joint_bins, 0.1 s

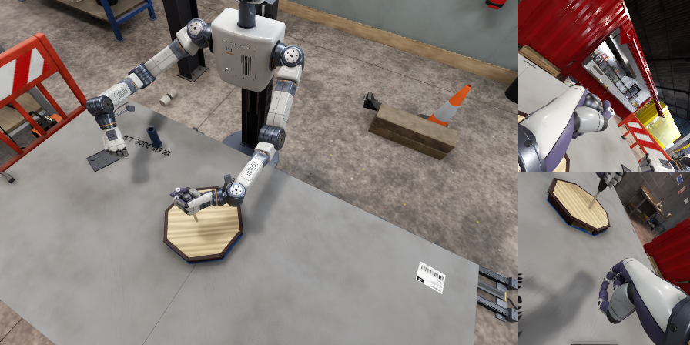R joints 51 41 -32 76 72 -75 -34, 654 -295 111, 4 -1 -100, 67 74 2, 0, tips 18 38 106, 20 51 108, 7 45 63, -10 43 56, -22 42 51. L joints 53 6 -14 43 110 -48 -6, 771 39 227, 0 -100 4, -99 0 -16, 0, tips 36 -64 103, 20 -35 72, 6 -33 72, -9 -29 69, -21 -28 67. Torso joints 628. Base. Camera 1071 446 1048, -51 -17 -84, -38 92 5

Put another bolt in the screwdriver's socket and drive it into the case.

127 129 127 135 128 129 120 0 128 128 128 128 128 128 128 128 128 128 128 128 128 128 128 128 128 128 128 128 128 128 0 128 128 128 128 128 128 128 128 128 128 128 128 128 128 128 128 128 128 128
